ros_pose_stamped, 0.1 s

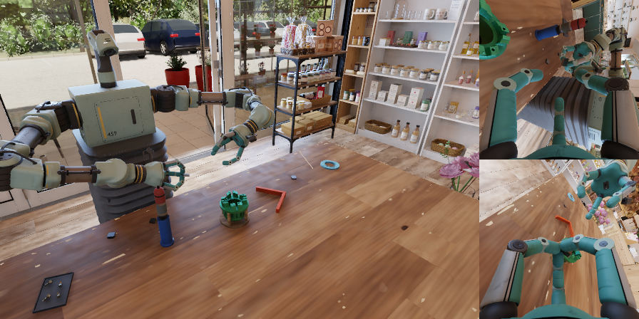R 404 110 936, 2 94 -34, 95 9 30, 4, tips 0 -7 132, 11 4 133, -10 4 133. L 428 250 988, -1 -90 -45, 29 -43 86, 60, tips 0 38 147, 33 -19 147, -33 -19 147. Base. Camera 1252 -254 1460, -72 52 -46, 59 81 -1
right_pose: {position: {x: 0.4036, y: 0.1103, z: 0.9363}, orientation: {x: -0.484, y: -0.661, z: -0.470, w: 0.329}}
right_gripper: {position: 0.0036}
right_thumb: {thumb_x: 0.0000, thumb_y: -0.0066, thumb_z: 0.1322}
right_index: {index_x: 0.0112, index_y: 0.0044, index_z: 0.1327}
right_middle: {middle_x: -0.0099, middle_y: 0.0040, middle_z: 0.1326}
left_pose: {position: {x: 0.4282, y: 0.2499, z: 0.9880}, orientation: {x: 0.842, y: 0.120, z: -0.080, w: 0.521}}
left_gripper: {position: 0.0596}
left_thumb: {thumb_x: 0.0000, thumb_y: 0.0382, thumb_z: 0.1467}
left_index: {index_x: 0.0325, index_y: -0.0186, index_z: 0.1466}
left_middle: {middle_x: -0.0328, middle_y: -0.0186, middle_z: 0.1466}
base: {forward: 0.0000, left: 0.0000, turn_left: 0.000}

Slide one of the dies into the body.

right_pose: {position: {x: 0.4104, y: 0.1066, z: 0.9450}, orientation: {x: -0.391, y: -0.689, z: -0.532, w: 0.298}}
right_gripper: {position: 0.0000}
right_thumb: {thumb_x: 0.0000, thumb_y: -0.0057, thumb_z: 0.1315}
right_index: {index_x: -0.0007, index_y: 0.0022, index_z: 0.1247}
right_middle: {middle_x: 0.0009, middle_y: 0.0036, middle_z: 0.1258}
left_pose: {position: {x: 0.4428, y: 0.2127, z: 0.9640}, orientation: {x: 0.785, y: 0.133, z: -0.101, w: 0.597}}
left_gripper: {position: 0.0483}
left_thumb: {thumb_x: 0.0000, thumb_y: 0.0320, thumb_z: 0.1447}
left_index: {index_x: 0.0238, index_y: -0.0136, index_z: 0.1441}
left_middle: {middle_x: -0.0241, middle_y: -0.0136, middle_z: 0.1441}
